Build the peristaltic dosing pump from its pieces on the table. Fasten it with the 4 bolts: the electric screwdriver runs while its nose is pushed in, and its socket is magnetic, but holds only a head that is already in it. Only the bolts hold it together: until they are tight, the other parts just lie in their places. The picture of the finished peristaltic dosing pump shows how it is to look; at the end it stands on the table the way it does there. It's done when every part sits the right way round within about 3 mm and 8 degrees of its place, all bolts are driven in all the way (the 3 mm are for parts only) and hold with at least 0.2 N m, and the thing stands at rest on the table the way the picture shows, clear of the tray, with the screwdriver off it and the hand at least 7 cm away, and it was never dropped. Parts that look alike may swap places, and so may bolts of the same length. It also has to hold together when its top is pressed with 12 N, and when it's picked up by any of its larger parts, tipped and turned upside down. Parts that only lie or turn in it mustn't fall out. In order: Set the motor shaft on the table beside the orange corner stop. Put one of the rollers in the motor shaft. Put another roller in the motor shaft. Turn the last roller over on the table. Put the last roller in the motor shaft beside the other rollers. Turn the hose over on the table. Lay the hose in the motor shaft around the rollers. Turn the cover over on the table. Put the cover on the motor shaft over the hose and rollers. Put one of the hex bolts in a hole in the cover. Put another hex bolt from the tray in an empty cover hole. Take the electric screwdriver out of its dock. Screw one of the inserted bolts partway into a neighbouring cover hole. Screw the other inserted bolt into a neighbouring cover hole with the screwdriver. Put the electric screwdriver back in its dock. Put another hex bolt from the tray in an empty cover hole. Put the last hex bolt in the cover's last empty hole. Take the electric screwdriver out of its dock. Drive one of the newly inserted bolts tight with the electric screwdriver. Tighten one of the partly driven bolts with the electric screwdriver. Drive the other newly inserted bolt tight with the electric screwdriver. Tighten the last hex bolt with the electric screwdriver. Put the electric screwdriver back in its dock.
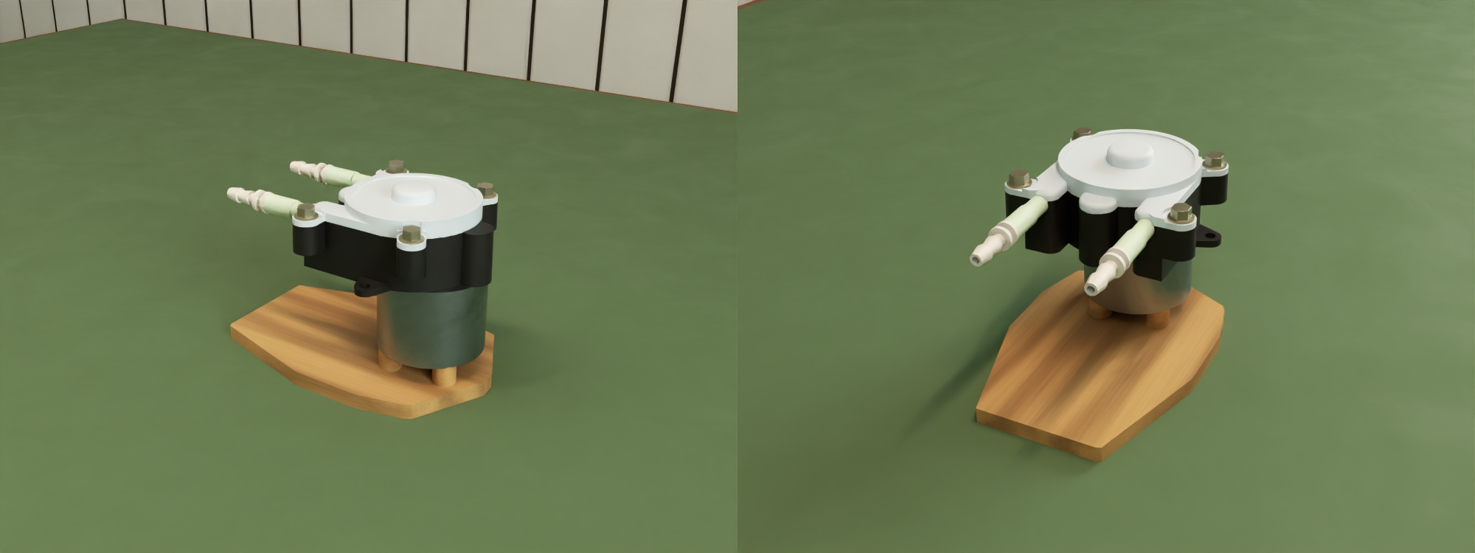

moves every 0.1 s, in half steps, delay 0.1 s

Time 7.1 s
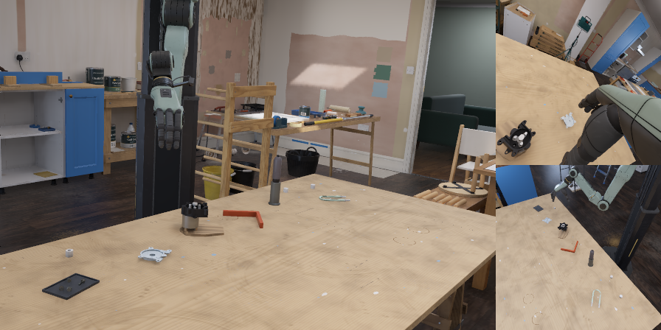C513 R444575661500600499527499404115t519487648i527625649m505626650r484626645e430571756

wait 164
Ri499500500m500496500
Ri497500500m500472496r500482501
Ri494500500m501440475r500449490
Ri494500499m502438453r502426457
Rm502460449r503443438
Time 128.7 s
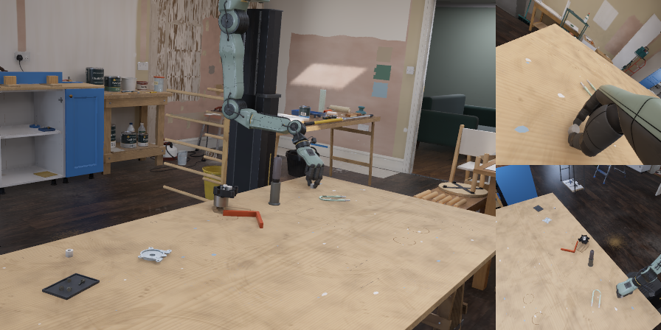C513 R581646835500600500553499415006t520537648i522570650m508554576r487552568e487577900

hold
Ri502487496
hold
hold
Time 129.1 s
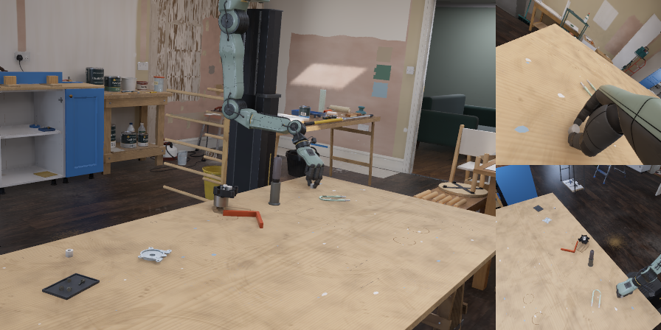C513 R581646835500600500553499415006t520537648i521571650m508554576r487552568e487577900

hold
hold
Rt501513496i502486495
hold
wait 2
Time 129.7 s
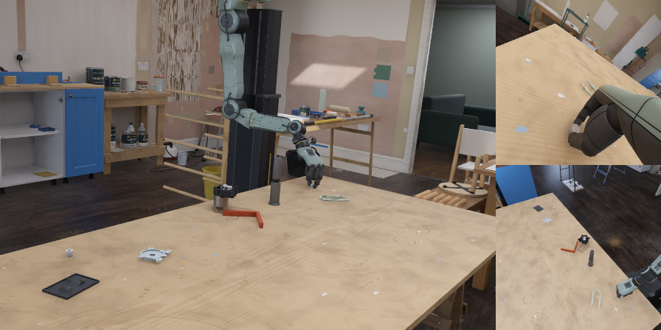C513 R581646835500600500553499415006t520537648i521571650m508554576r487552568e487577900

Rt501514496
hold
hold
hold
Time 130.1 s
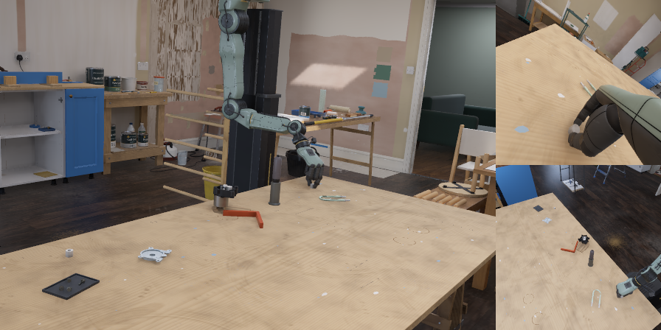C513 R581646835500600500553499415006t520537648i521571650m508554576r487552568e487577900

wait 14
R499492497
R497476497500502500500
R486462486500506500500
R464456470500512500500
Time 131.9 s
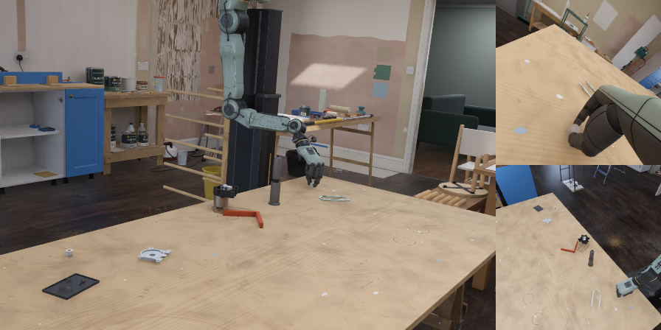C513 R581644834501600500552499415006t520537648i521571650m508554576r487552568e487577900

R450454456500516500500
R445452448500520500500
R442450442501522503500
R443448441501522503500
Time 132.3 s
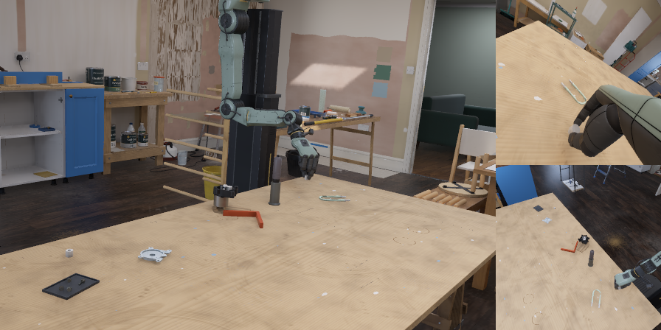C513 R571633826501600500542499409006t520537648i521571650m508554576r487552568e484577901

R445448441499520502500
R444450439499520502500
R442450438499522502500
R441452440499522502500
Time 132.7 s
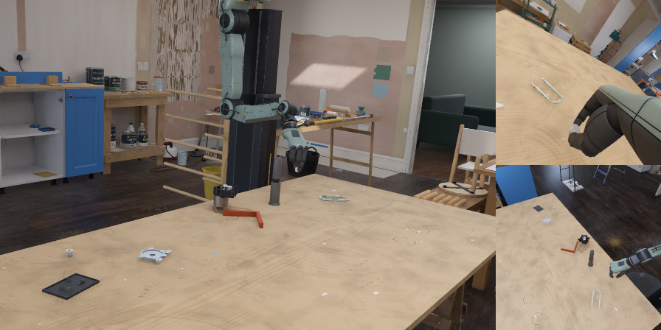C513 R559622813501600500527500404006t520537648i521571650m508554576r487552568e485577900

R439458439499522502500
R436468438501524503500
R433476434499524502500
R433482434499524502500
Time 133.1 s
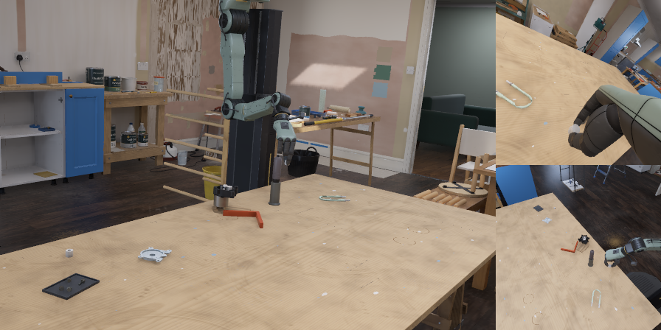C513 R545613799501600501510501401006t520537648i521571650m508554576r487552568e487576895

R432486436499526502500t501514496
R433484433499526502500
R433486433499524502500
R433484433499524502500
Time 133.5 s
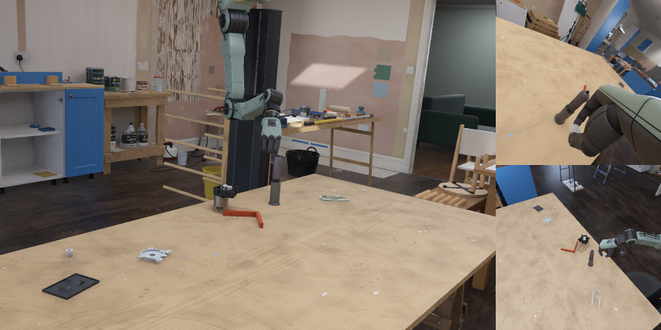C513 R530609785501600501491501400006t520537648i521571650m508554576r487552568e489575887

R433488434499526502500
R433496434497526501500
R434508435497526501500
R434516435499524502500
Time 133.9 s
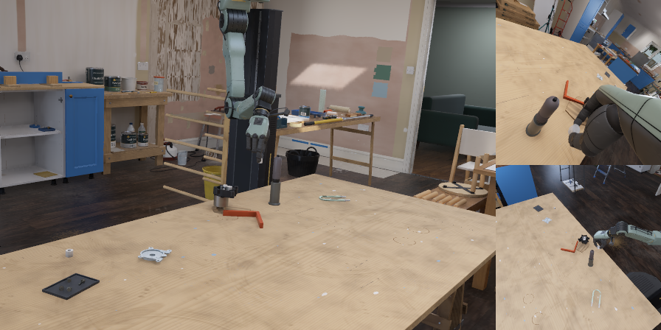C513 R516607770501600501473501404006t519537648i521571650m508554576r487552568e490573877

R434522435499524502500
R434524437497524501500
R434526437497524501500
R434528435497524501500
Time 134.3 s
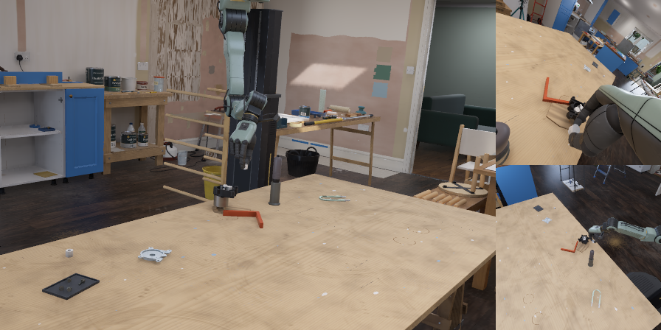C513 R501612756501600501455501411006t519537648i521571650m508554576r487552568e489569866

R438526437497524501500
R444524443497522501500
R455520455497518501500
R465514468497512501500
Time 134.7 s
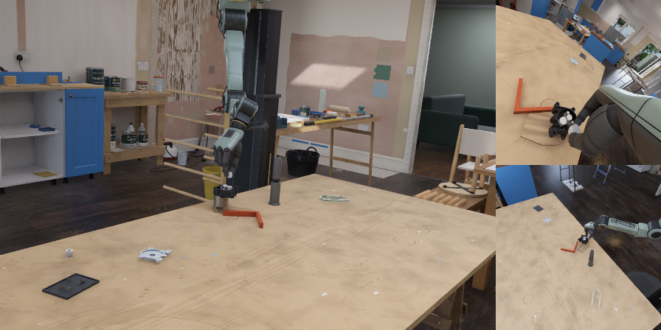C513 R487617742501600500440501420006t519537648i521571650m508554576r487552568e488563853

R478508479497508501500
R493504491
R499500497
R500500500499500502500
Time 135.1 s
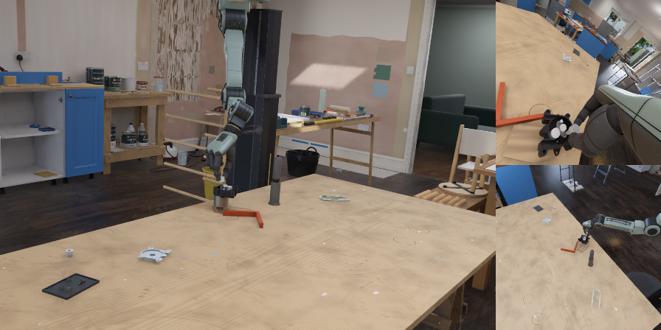C513 R482620737501600499435500424006t519537648i521571650m508554576r487552568e487559848

hold
hold
hold
hold
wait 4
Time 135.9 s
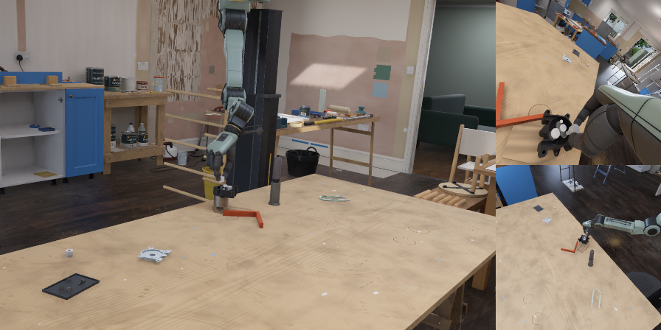C513 R482620737500600499435499424006t519537648i521571650m508554576r487552568e487559848

hold
hold
Ri502487496
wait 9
R499502502
R502508501
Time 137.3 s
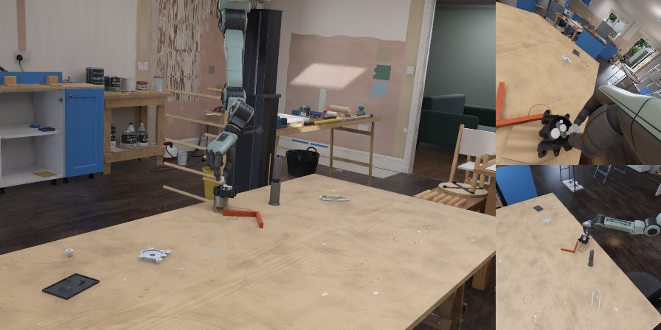C513 R482620737500600499435499424006t519537648i521571650m508554576r487552568e487559848

R502514501500498500500
R503514499
R503512499
R503506499
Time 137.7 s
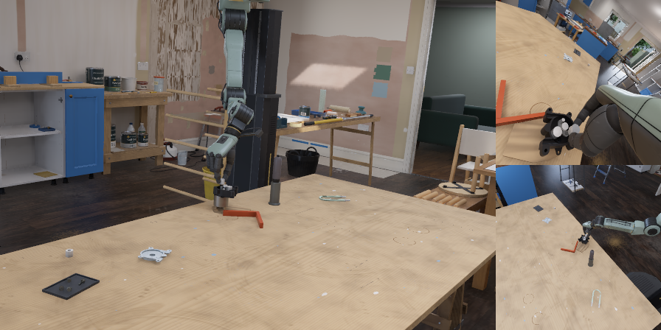C513 R482622737500600499436499424006t519537648i521571650m508554576r487552568e487559848

hold
hold
R500500500
hold
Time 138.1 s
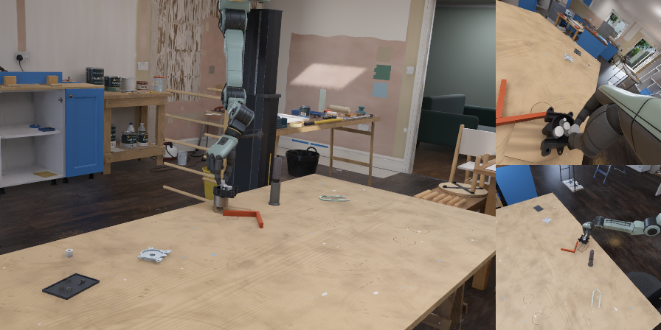C513 R483623737500600499436499424006t519537648i521571650m508554576r487552568e487559848

hold
R500502500
hold
R500502500
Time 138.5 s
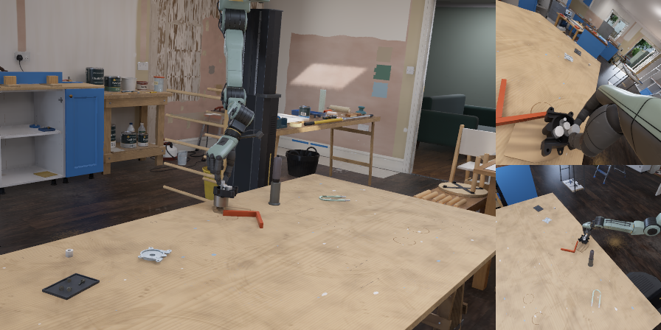C513 R483623737500600499436499424006t519537648i521571650m508554576r487552568e487559848

R500504500
hold
R500502500
R500502500
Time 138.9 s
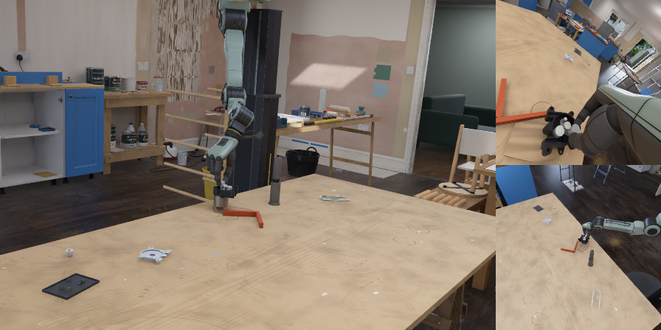C513 R483624737500600499436499424006t519537648i521571650m508554576r487552568e487559847

R498502499
R498502499
R500504500
R500504500
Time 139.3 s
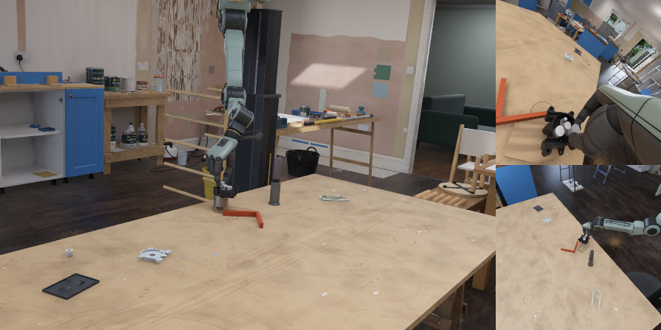C513 R483625736500600499436499423006t519537648i521571650m508554576r487552568e487559847

R502504501t502513496i502486495
hold
R500502500
hold
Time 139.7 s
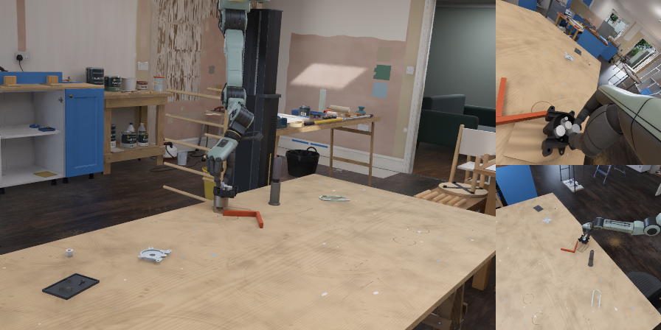C513 R483625736500600499436499424006t519537648i521571650m508554576r487552568e487559847

hold
hold
Rt502511497i502488496
Rt501505499i501495499
Rt500499500i500501500
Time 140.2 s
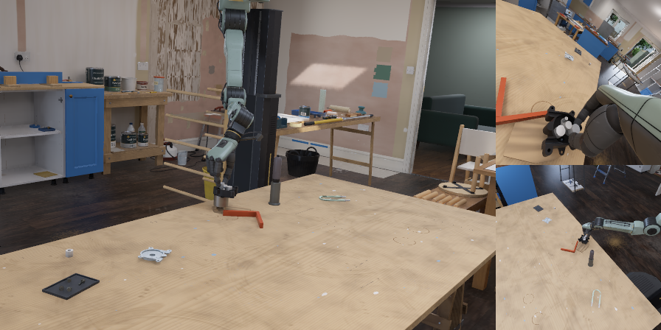C513 R483625736500600499436499424006t519537648i521571650m508554576r487552568e487559847

hold
Rt500499500
Rt500499500i500500499
Rt500498500i500502500
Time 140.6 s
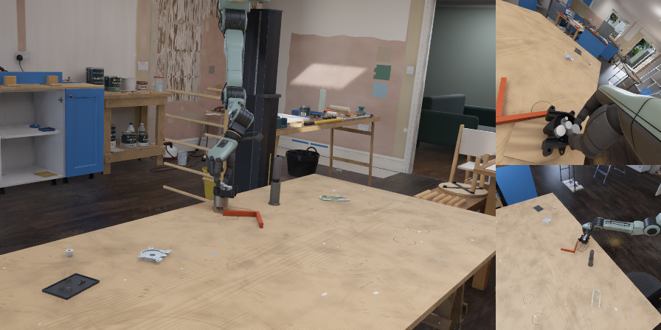C513 R483625736500600499436499424009t519535648i521573650m508554576r487552568e487559847

Rt500494500i499507500m500500502r500499502
Rt500493500i498509500m500499506r500498506
Rt500493501i499506500m500499505r500499506
Ri499504500m500499508r500499507
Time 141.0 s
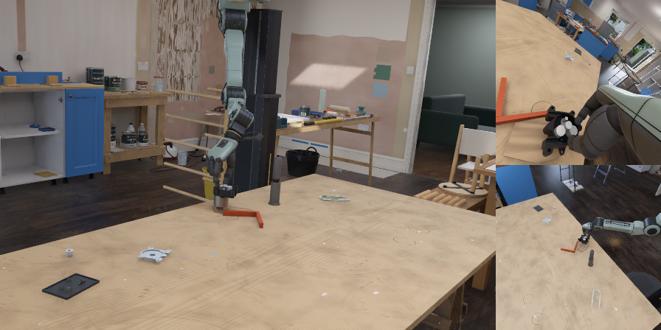C513 R483625736500600499436499424016t519531648i521578650m508553578r487551570e487559847

Rt500501500m500500505r500499506
Rt501503500i500502500m500501505r500498505
Rt501504500m500500503
Rm500500503
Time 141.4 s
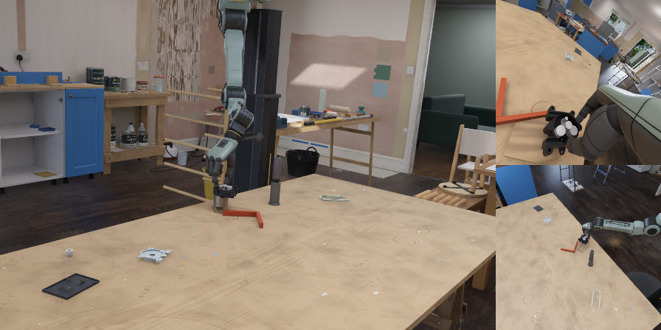C513 R483625736500600499436499423020t519529648i520582650m508552585r487549578e487559847

Rt500504499i500497499m499500503
Rt500506499i500494499m499500500r500501498
Rm500500498r500501497
Rt501505499m500500497
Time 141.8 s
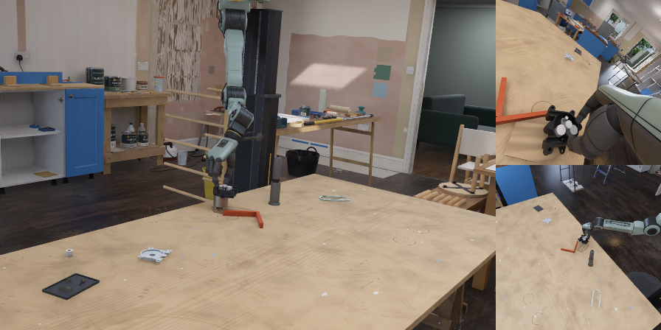C513 R483625737500600499436499423015t519531648i520579649m508552588r487549578e487559847

Rt500498501i499503501m500500502r500499502
Rt500496501
hold
Rt500497500
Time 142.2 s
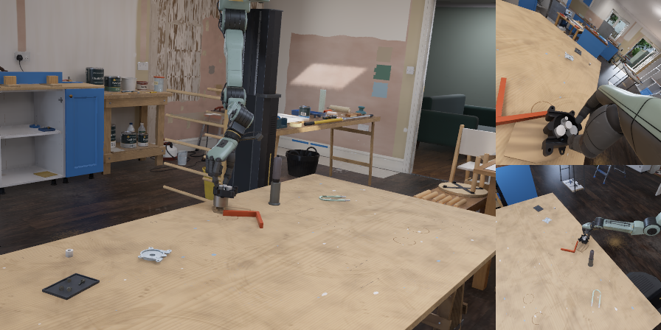C513 R483625736500600499436499424014t519533649i520580650m508552589r487548579e487559847

Ri500501500
Rt500498500
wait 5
Rt500500501
Ri499501501
hold
hold
Ri500499500
Ri500499499
Rt500500499
hold
hold
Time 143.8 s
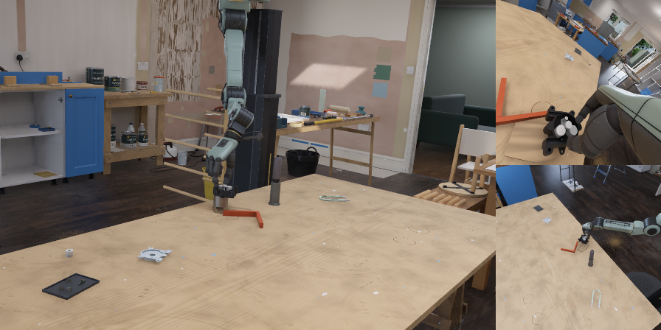C513 R483625736500600499436499424017t519531649i520581650m508552589r487548579e487559847

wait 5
Ri500501500
Ri500501501
hold
R500496500
R500502500
hold
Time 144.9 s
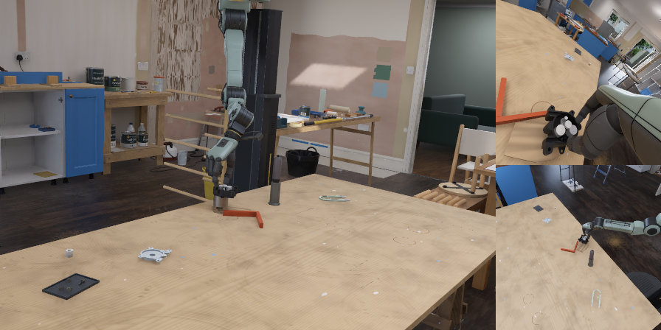C513 R483625736500600499436499424017t519531648i520582651m508552589r487548579e487559847

Ri500500499
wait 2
Ri499500500
R500496500
R500494500
R499488502
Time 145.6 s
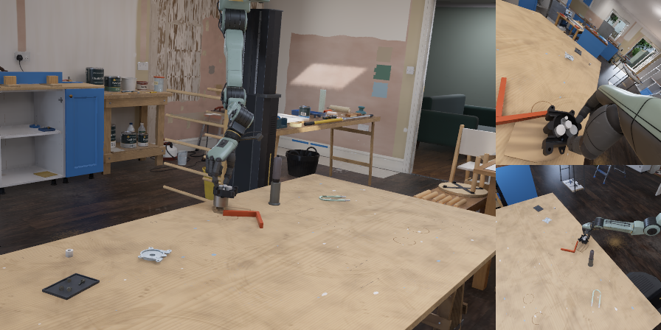C513 R483625736500600499436499424017t519531648i520581650m508552589r487548579e487559847

R500474504500498500500
R505468525501490498500
R508476552501482496500t500499500i500501500
R509488574502476494500
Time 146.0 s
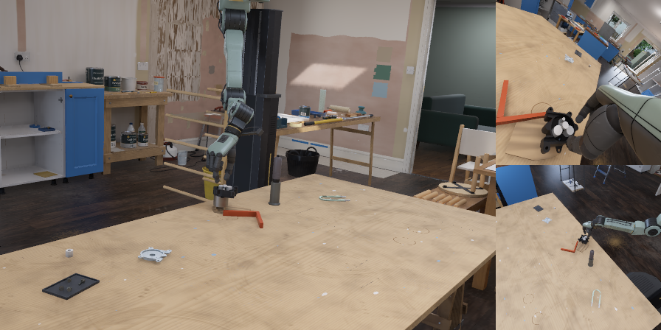C513 R483620739500600499438500421017t519531648i520581650m508552589r487548579e487561851

R511498585503472492500
R510512589502470494500
R510524587500472496500t500499500
R512536583500474496500
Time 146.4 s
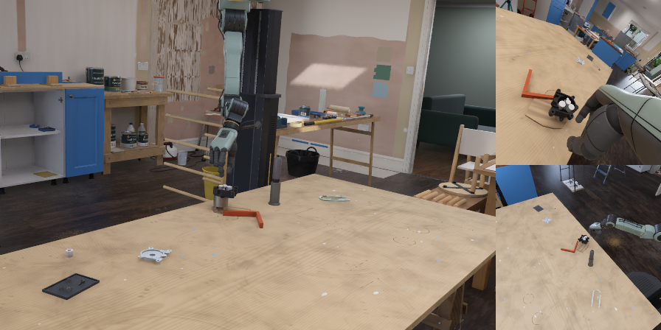C513 R485620756504600500455502411018t519530648i520582650m508552589r487548579e484571870

R512544581498474495500i499501500
R510548576498476495500
R508550571497480497500
R508544558495484496500i500501500
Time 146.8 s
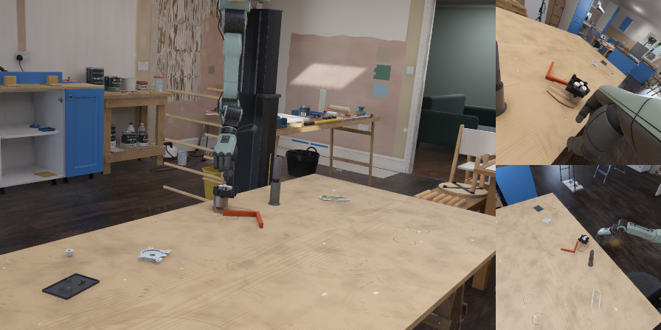C513 R488629774507600500473502404019t519529648i520583650m508552589r487548579e481576890

R509538546497488497500
R505522527498492499500
R502510511
hold
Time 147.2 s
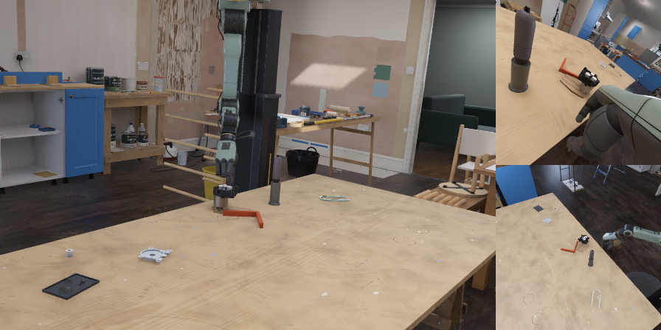C513 R489636784508600498483499401020t519529648i520583650m508552589r487548579e480577901

R500500500
hold
B501500500
B505500500
